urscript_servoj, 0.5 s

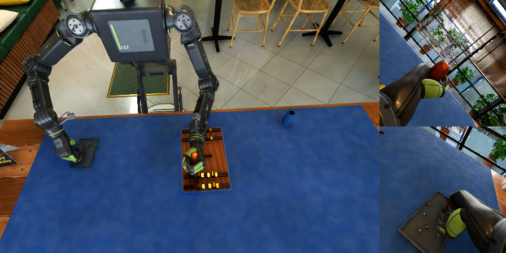R joints 20 59 -35 100 61 -45 20, 474 -293 7, -5 25 -97, 98 17 -1, 2, tips 17 35 106, 18 59 108, 7 44 74, -10 41 66, -21 39 59. L joints 18 22 -17 89 -21 -7 132, 642 189 184, 68 -73 4, -73 -68 -12, 0, tips 35 -64 102, 20 -38 68, 5 -36 68, -9 -32 64, -22 -30 62. Torso joints 390. Base. Camera 860 225 824, -53 0 -85, 4 100 -2
servoj([0.3419, 1.0355, -0.6067, 1.7496, 1.0734, -0.7874, 0.3511]) # right
rq_move(251) # right
set_thumb([0.017, 0.035, 0.106]) # right
set_index([0.018, 0.059, 0.108]) # right
set_middle([0.007, 0.044, 0.074]) # right
set_ring([-0.010, 0.041, 0.066]) # right
set_little([-0.021, 0.039, 0.059]) # right
servoj([0.3190, 0.3774, -0.2890, 1.5581, -0.3640, -0.1239, 2.2984]) # left
rq_move(255) # left
set_thumb([0.035, -0.064, 0.102]) # left
set_index([0.020, -0.038, 0.068]) # left
set_middle([0.005, -0.036, 0.068]) # left
set_ring([-0.009, -0.032, 0.064]) # left
set_little([-0.022, -0.030, 0.062]) # left
set_torso([0.390])
set_base([0.000, 0.000, 0.0000])

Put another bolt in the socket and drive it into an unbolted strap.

servoj([0.3382, 1.0125, -0.6128, 1.7268, 1.0447, -0.7759, 0.3626]) # right
rq_move(250) # right
set_thumb([0.017, 0.035, 0.107]) # right
set_middle([0.006, 0.044, 0.074]) # right
servoj([0.3218, 0.3848, -0.2964, 1.5622, -0.3605, -0.1331, 2.2990]) # left
set_thumb([0.035, -0.066, 0.102]) # left
set_index([0.021, -0.047, 0.057]) # left
set_middle([0.005, -0.046, 0.058]) # left
set_ring([-0.011, -0.043, 0.053]) # left
set_little([-0.022, -0.041, 0.047]) # left
